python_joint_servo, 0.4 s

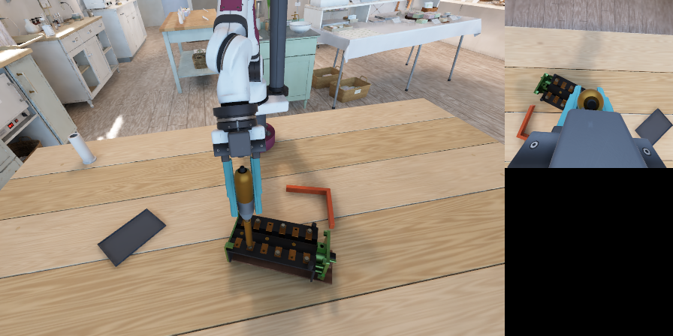R joints 13 24 95 -3 39 -25, 510 -97 224, 46 -3 -89, -6 -100 0, 30. Camera 762 -117 539, -74 10 -66, 17 98 -4
arm.servo_j([0.223, 0.422, 1.661, -0.046, 0.688, -0.438])
arm.gripper.move(0.030)

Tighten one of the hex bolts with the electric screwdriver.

arm.servo_j([0.223, 0.432, 1.670, -0.036, 0.666, -0.437])
arm.gripper.move(0.000)
